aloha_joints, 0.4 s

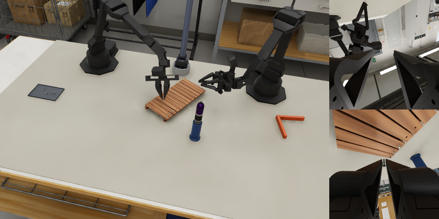R joints 66 22 94 -37 45 -92, 347 -32 84, 54 19 -82, -7 98 18, 6. L joints 35 0 141 138 59 10, 333 134 196, 34 -94 1, 91 33 26, 36. Camera 1261 138 887, -72 -12 -69, -21 98 4
[0.617, 0.005, 2.455, 2.415, 1.033, 0.170, 0.54, 1.156, 0.385, 1.645, -0.648, 0.777, -1.604, 0.09]

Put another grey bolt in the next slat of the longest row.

[0.617, 0.005, 2.455, 2.415, 1.033, 0.170, 0.54, 1.177, 0.460, 1.541, -0.615, 0.745, -1.891, 0.02]
